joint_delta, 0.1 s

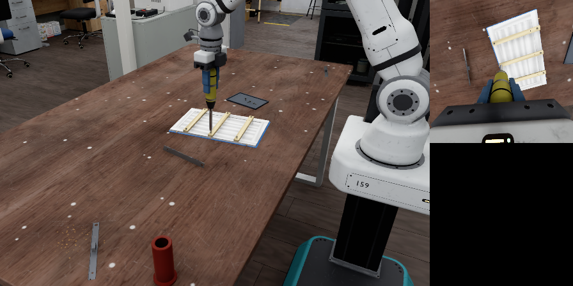R joints 93 28 100 -1 51 4, 27 -536 183, 0 -1 -100, -99 12 0, 34. Torso joints 463. Base. Camera 968 -45 603, -77 -39 -51, -45 89 0

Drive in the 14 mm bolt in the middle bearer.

R500502501500497500467
